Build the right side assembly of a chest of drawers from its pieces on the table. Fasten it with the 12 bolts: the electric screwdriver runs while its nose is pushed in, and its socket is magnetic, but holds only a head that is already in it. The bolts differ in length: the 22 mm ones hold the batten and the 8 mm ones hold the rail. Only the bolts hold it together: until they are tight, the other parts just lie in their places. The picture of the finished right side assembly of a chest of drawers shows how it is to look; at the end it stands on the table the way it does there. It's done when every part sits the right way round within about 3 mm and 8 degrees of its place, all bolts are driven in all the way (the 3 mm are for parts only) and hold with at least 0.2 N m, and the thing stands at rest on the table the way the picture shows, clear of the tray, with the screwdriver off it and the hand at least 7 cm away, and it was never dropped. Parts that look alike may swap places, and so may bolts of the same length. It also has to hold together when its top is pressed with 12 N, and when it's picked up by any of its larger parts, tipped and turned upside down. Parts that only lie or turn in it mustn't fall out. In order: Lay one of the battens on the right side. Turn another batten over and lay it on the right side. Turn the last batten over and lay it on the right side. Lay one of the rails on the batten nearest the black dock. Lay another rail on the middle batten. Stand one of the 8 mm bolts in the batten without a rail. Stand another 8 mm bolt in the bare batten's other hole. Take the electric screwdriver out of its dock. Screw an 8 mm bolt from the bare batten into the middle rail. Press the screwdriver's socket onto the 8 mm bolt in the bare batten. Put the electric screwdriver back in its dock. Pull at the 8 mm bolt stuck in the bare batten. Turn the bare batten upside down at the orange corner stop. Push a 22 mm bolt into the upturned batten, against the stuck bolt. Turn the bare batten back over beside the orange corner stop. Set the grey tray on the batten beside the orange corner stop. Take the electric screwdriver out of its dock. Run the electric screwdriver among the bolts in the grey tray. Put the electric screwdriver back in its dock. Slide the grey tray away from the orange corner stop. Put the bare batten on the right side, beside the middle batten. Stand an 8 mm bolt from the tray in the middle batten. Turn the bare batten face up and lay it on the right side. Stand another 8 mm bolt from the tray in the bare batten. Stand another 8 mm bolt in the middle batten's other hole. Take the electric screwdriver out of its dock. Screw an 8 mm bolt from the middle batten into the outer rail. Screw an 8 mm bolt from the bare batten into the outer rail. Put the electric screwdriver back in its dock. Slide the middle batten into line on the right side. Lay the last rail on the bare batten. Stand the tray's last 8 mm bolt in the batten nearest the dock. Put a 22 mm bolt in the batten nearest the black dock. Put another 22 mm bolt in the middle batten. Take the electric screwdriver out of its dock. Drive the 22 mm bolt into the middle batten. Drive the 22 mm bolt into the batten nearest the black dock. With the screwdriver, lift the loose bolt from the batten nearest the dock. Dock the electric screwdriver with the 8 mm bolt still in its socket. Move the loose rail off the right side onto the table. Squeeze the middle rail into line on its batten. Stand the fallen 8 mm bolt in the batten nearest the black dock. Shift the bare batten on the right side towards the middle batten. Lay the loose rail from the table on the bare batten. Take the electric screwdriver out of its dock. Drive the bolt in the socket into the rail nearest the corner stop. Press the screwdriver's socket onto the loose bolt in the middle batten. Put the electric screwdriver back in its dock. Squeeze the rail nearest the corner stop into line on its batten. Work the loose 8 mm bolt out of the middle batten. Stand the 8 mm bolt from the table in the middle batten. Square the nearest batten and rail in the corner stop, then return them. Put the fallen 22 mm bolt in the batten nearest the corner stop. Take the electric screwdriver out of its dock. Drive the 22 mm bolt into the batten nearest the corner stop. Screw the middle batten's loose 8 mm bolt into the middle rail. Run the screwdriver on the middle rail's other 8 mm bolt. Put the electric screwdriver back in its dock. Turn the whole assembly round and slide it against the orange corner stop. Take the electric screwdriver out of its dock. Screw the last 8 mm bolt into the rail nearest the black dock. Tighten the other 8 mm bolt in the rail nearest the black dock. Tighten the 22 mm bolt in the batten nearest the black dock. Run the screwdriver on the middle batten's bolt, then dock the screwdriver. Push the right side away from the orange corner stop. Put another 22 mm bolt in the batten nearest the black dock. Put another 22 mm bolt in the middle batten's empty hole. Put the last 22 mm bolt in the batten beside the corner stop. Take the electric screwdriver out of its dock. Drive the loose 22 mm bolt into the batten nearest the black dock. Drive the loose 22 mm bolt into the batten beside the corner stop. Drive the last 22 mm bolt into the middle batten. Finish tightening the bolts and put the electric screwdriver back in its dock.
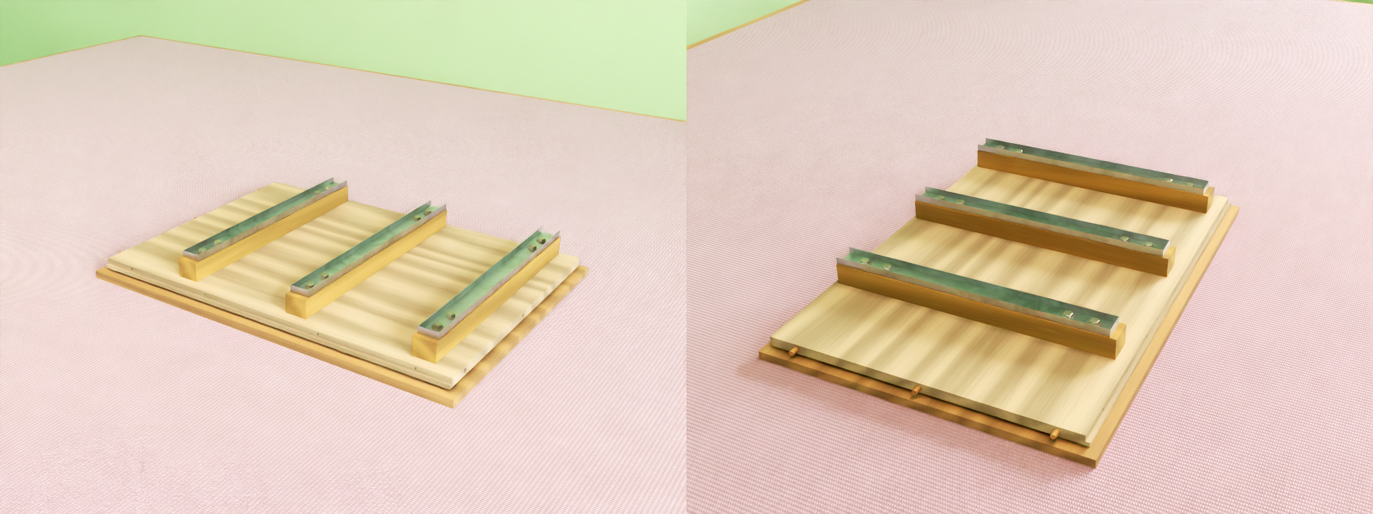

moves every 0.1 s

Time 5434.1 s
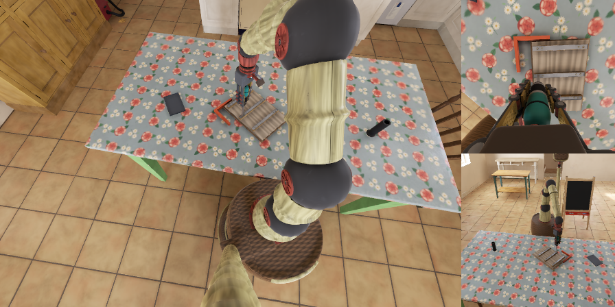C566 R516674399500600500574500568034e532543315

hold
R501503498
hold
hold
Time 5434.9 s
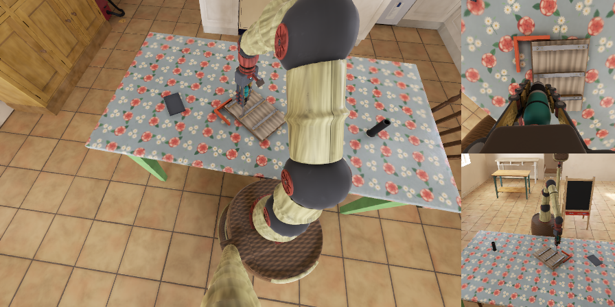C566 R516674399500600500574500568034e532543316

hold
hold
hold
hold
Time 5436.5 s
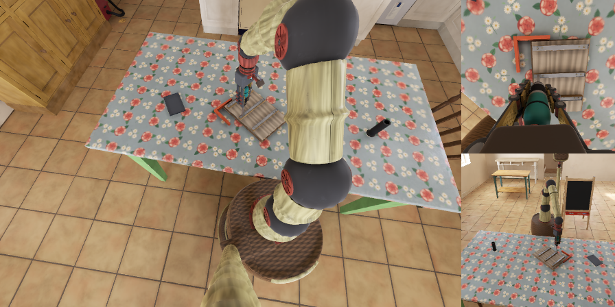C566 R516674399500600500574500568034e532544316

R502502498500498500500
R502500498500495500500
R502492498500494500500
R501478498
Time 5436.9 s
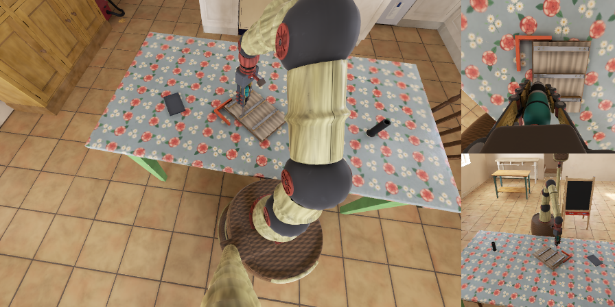C566 R516673399499600500570500572034e532543315

R500471500
R497475502
R497487502
R498495502
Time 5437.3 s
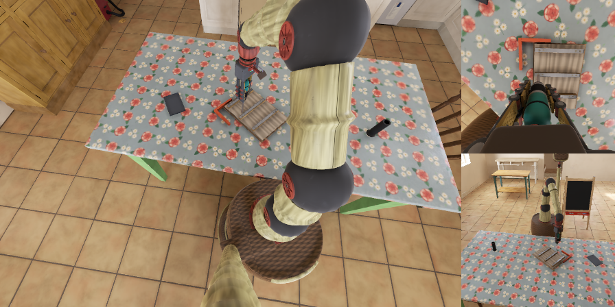C566 R516665399500600500569500572034e532541312

R500497501500499500500
hold
hold
hold
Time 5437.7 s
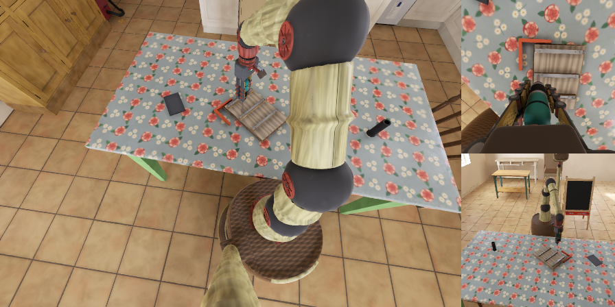C566 R515665400500600500569500573034e532541312

hold
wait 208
R501498500
R502498505
R504497512
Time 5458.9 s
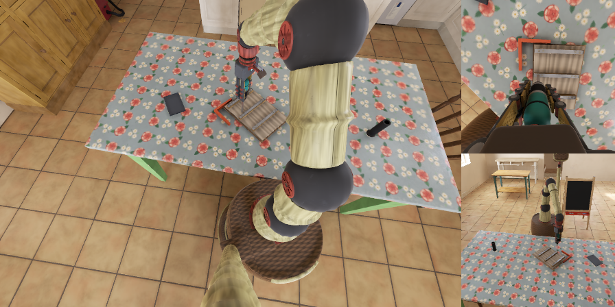C566 R516665401500600500569500573034e532541313

R506497521
R509498529
R511498536
R512498540
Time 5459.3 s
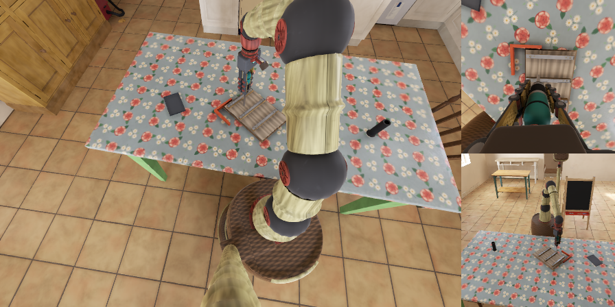C566 R519665413500600499569501573034e533546322

R513496544
R513496545
R513496545
R512497542
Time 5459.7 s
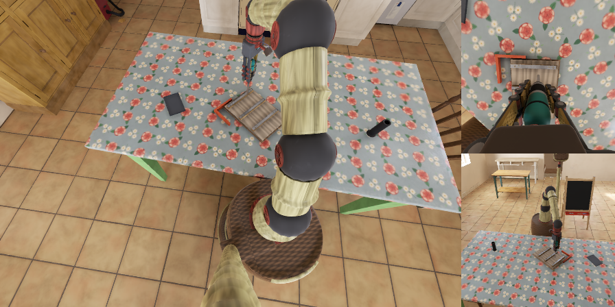C567 R523665429500600499569501573034e534555335

R510496537
R508496529
R506497519
R503497511
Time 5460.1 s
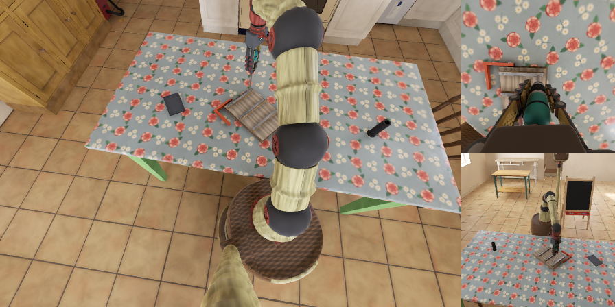C567 R527664444500600499569501573034e535564344

hold
hold
hold
R499497499
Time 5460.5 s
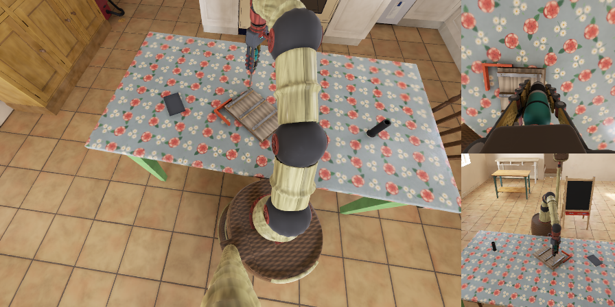C567 R528664446500600500569500573034e536564345

hold
hold
hold
hold
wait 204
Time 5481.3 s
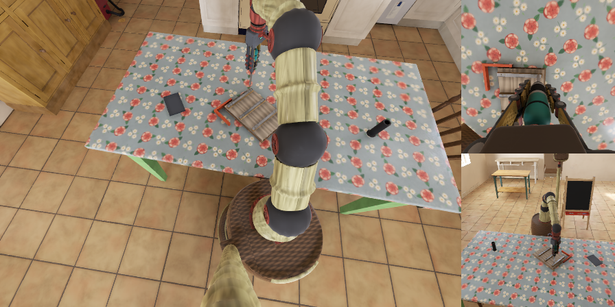C567 R528664446500600500569500573034e535565345

R500500498500501500500
R500503498500502500500
R500507498500503500500
R500508499500503500500
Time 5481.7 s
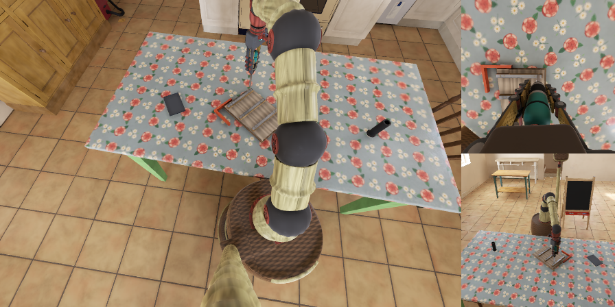C567 R528667446500600500571500570034e535565346

R501508499500502500500
R501507498
R500504498500501500500
hold
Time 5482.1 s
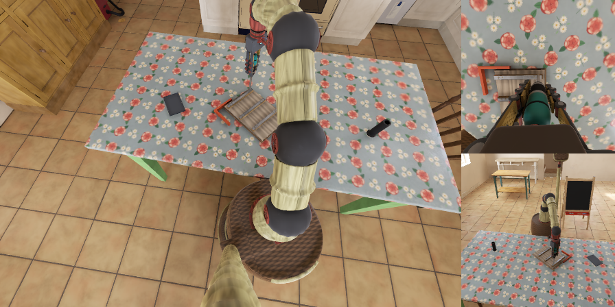C567 R528671446500600499572500569034e535567347

R500497499
hold
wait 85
R500498498
hold
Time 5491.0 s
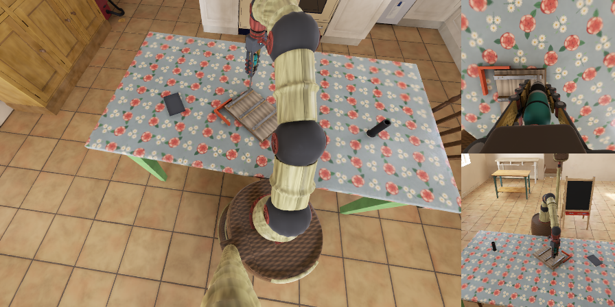C567 R528671446500600499572500569034e536567347

R501499497
R503499496
R503500496
R502499497
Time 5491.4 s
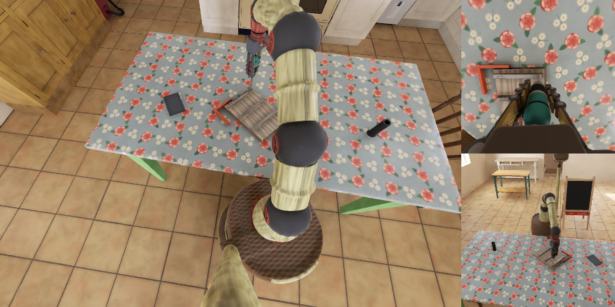C567 R529672445500600499572500569034e536566347

R501499497
R500500498
R500500499
R500500499
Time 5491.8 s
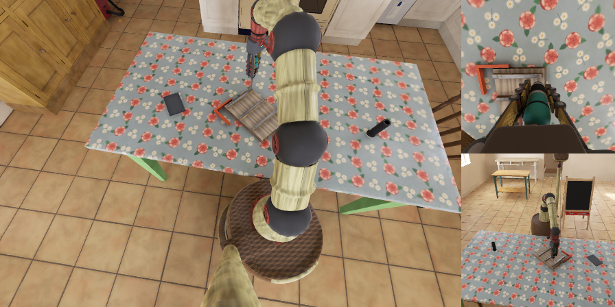C567 R529673445500600499572500569034e536567347

hold
R500498498501500500500
hold
R500498499
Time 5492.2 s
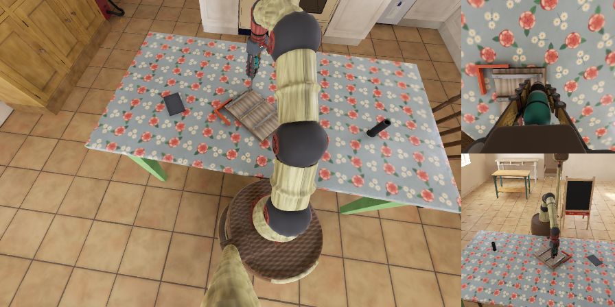C567 R529673445500600500572500569034e536566347

hold
hold
R500497499
hold
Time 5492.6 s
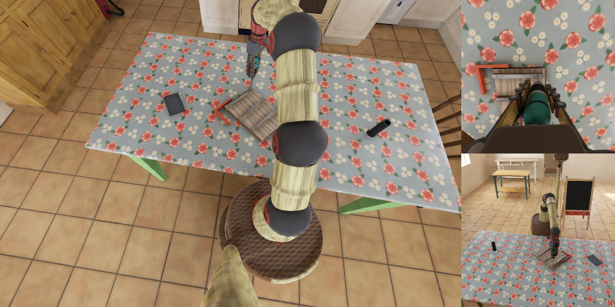C567 R529673445500600499572501569034e536567347

hold
hold
hold
hold
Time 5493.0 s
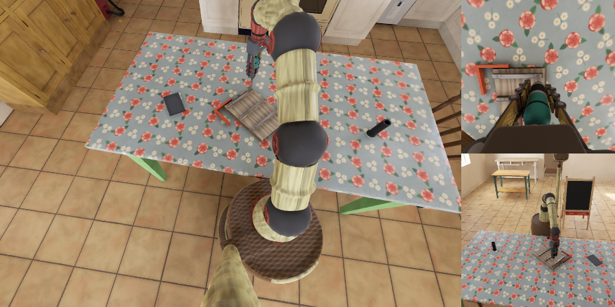C567 R529673445500600499572500569034e536567347

hold
hold
hold
hold
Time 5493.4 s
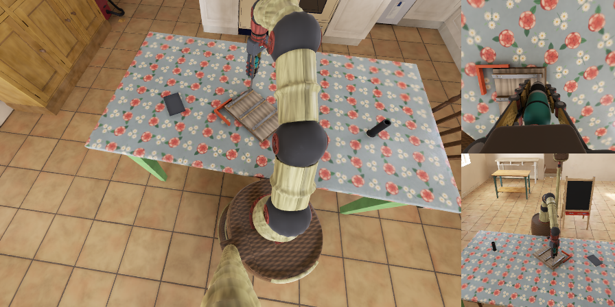C567 R529673445500600500572500569034e536567347

hold
hold
hold
hold
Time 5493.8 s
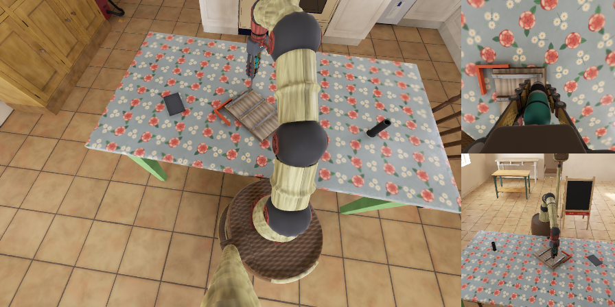C567 R529673445500600500572500569034e536567347

hold
hold
hold
hold
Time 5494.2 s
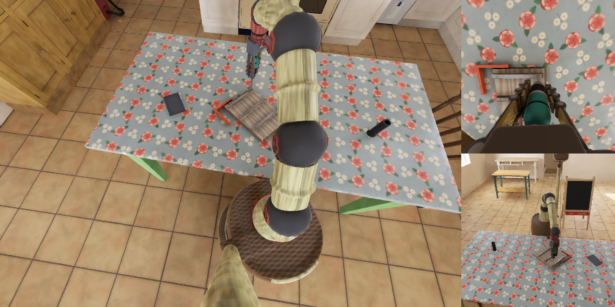C567 R529673445500600500572500569034e536567347

hold
hold
hold
hold
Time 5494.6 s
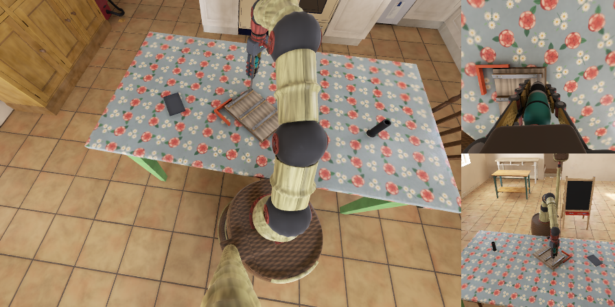C567 R529673445500600500572500569034e536567347

hold
hold
hold
hold
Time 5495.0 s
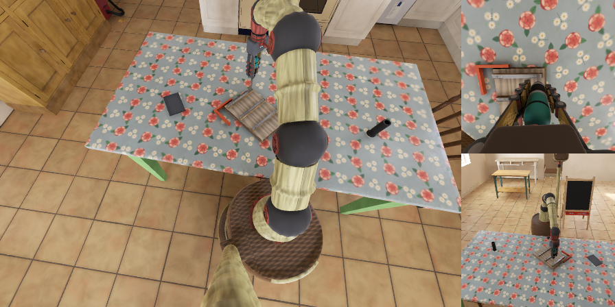C567 R529673445500600500572500569034e536567347

hold
hold
hold
hold
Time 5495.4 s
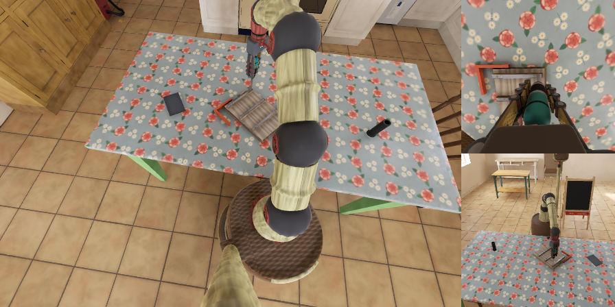C567 R529673445500600500572500569034e536567347

hold
hold
R500496499
R500496498
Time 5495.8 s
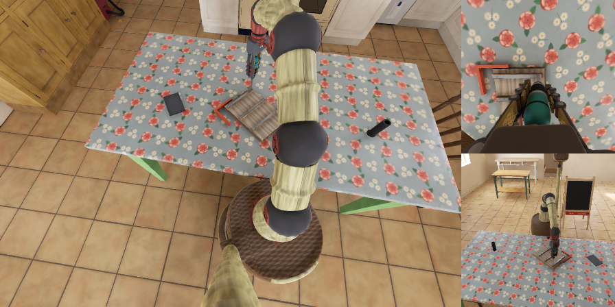C567 R529673445500600500572500569034e536567346

hold
R500498498
R500499498
hold
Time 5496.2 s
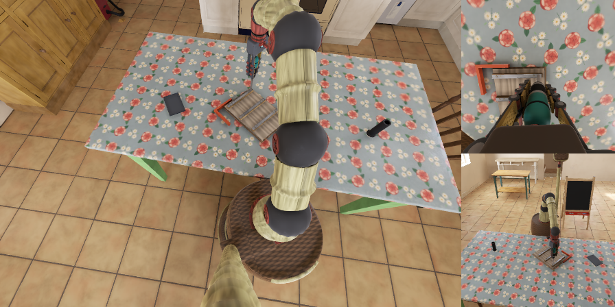C567 R530673445500600500572500569034e536566346

R500497499
hold
hold
hold
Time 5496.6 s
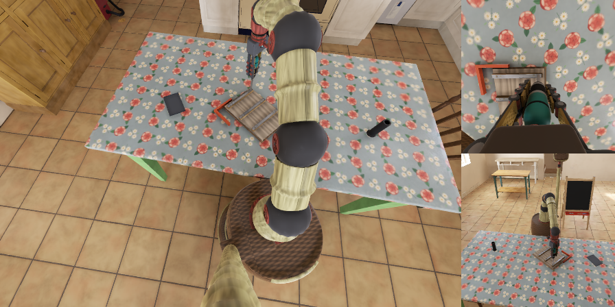C567 R530673445500600500572500569034e536566346

R499497498
hold
hold
hold
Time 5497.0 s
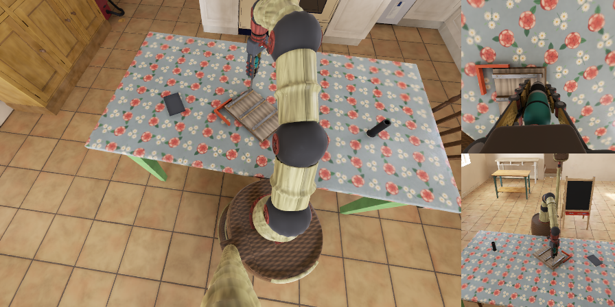C567 R529673445500600500572500569034e536566346

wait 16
R500498498
R500500498
R500502498
R500504498
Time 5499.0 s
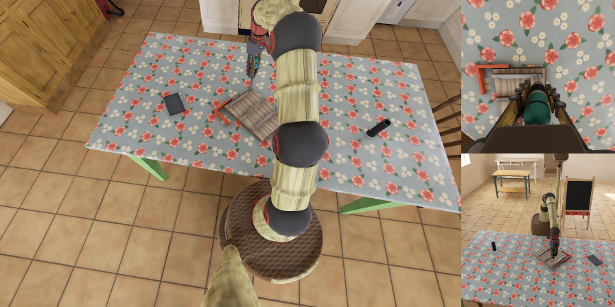C567 R529674445500600500572500569034e536566346

hold
R500503498
R500503498
R500504498
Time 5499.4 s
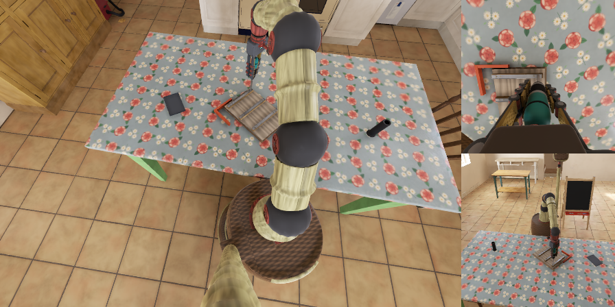C566 R529674445500600500572500569034e536567347

hold
hold
R500503498
hold
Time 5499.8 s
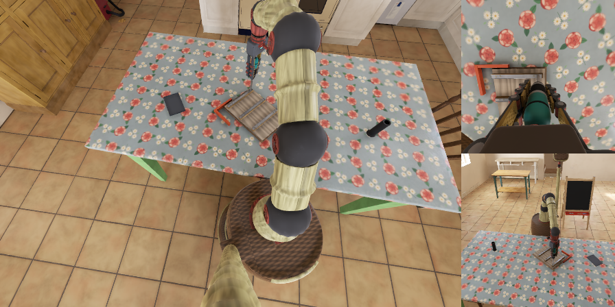C566 R529674445500600500572500569034e536567347

hold
R500503498
hold
hold
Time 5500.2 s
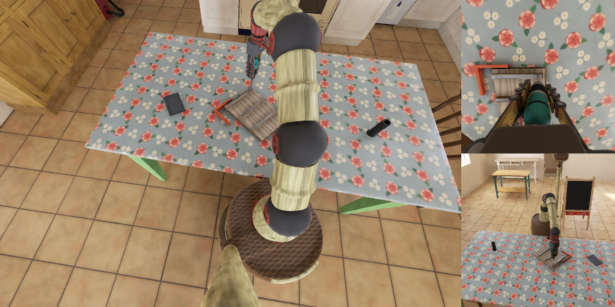C566 R529675445500600500572500569034e536567347

R500504498
hold
hold
hold
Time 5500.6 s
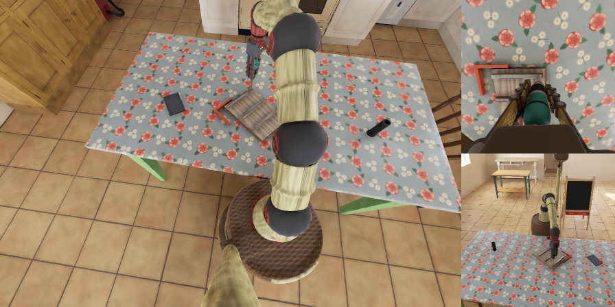C566 R529675445500600500572500569034e536567347

hold
hold
hold
hold
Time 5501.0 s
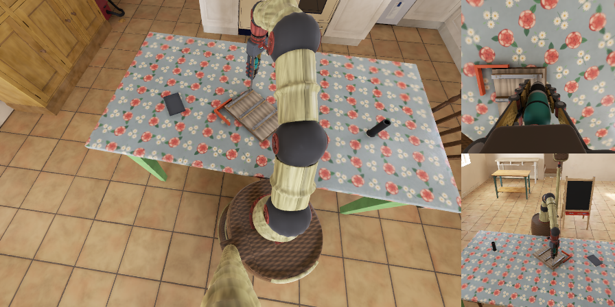C566 R529675445500600500572500569034e536567347

R500502498500497500500
R500499498500493500500
R500487498500494500500
R501474498
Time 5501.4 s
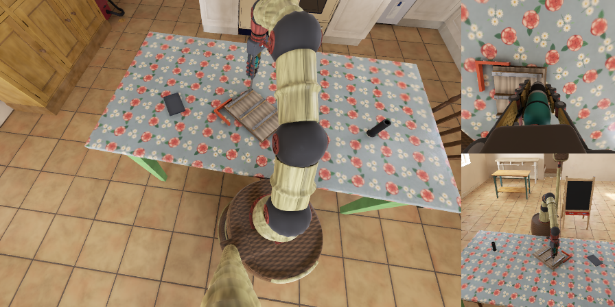C567 R529673445500600500568500574034e536566346

R499471499
R497478501
R496490501
hold
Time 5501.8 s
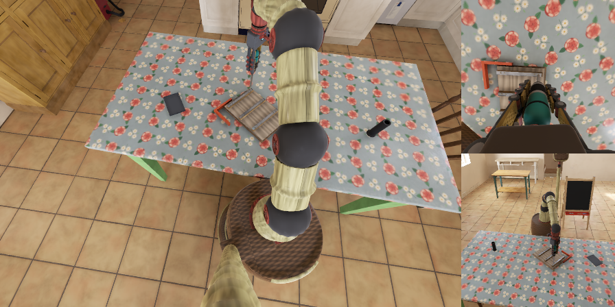C567 R529665445500600500567500574034e536564345

hold
hold
hold
hold
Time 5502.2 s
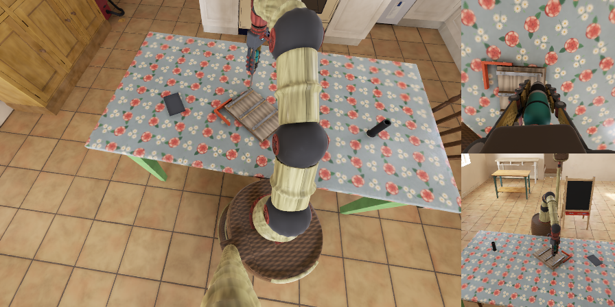C567 R529665445500600500567500574034e536564345

hold
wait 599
R500497498
R500497494500501500500
R500498487500502500500
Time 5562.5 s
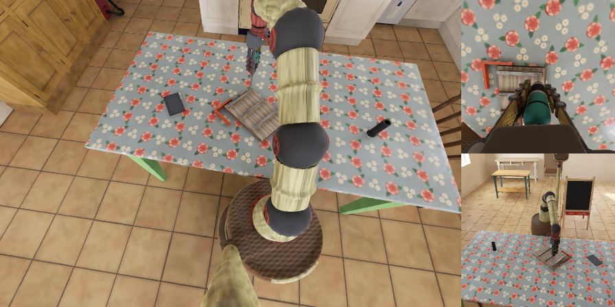C567 R529666444500600500568500573034e536564344

R501498477500504500500
R502498467500506500500
R502496456500508500500
R502497448500509500500
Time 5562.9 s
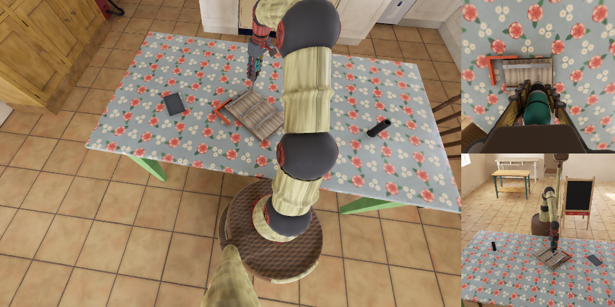C567 R530666429500600501575500566034e537555334

R502499444499510500500
R502501442498511500500
R503502443498511500500
R505501444499510499500
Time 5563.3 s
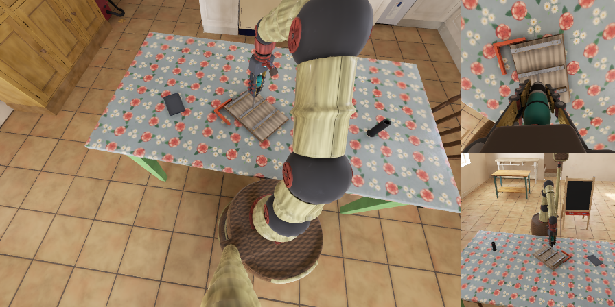C566 R531668406500600501584500554034e538544318

R505501446499510500500
R504502449499510500500
R503503457499508500500
R502504467499506500500
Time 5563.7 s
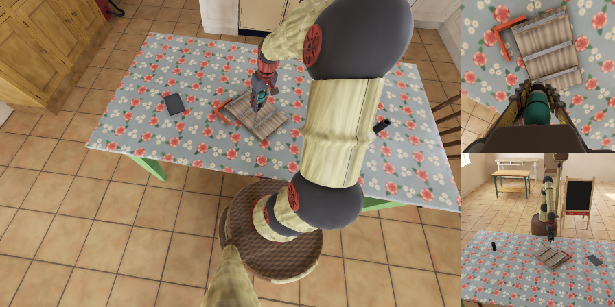C566 R533670386500600501591500542034e539538304

R501503479
R501503489499502500500
R501501495
R501500498
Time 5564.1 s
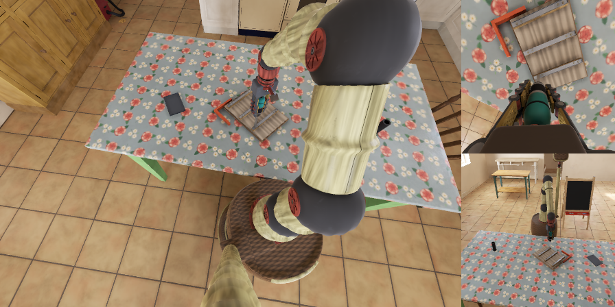C566 R533672382500600500592500540034e539537300

hold
hold
R500497499
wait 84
R500498498
R500498497
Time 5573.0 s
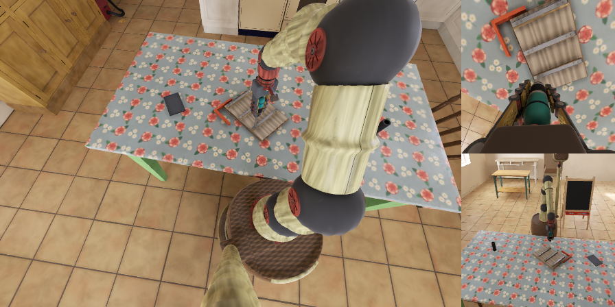C566 R533672382500600500592500540034e539537300

R501498496
hold
R501498497
hold
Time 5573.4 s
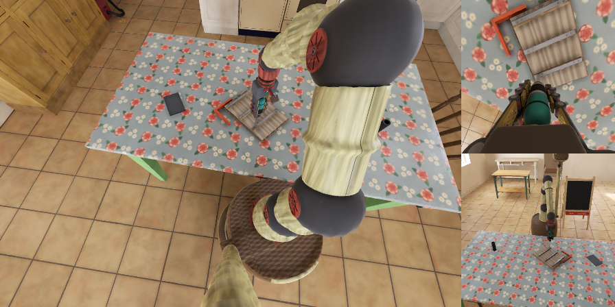C566 R533672381500600500592500540034e539537300

hold
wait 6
R501499499
R501500499
R500501499
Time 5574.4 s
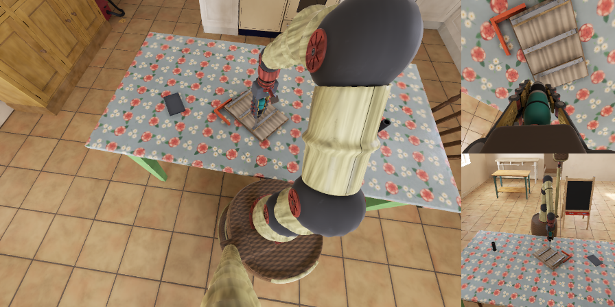C566 R533673381500600500592500540034e539537300

R500500499
R500500499
hold
R500498499
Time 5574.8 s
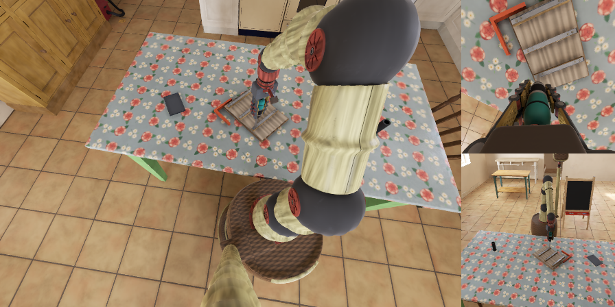C566 R533673381500600500592500540034e539537301

hold
hold
hold
hold
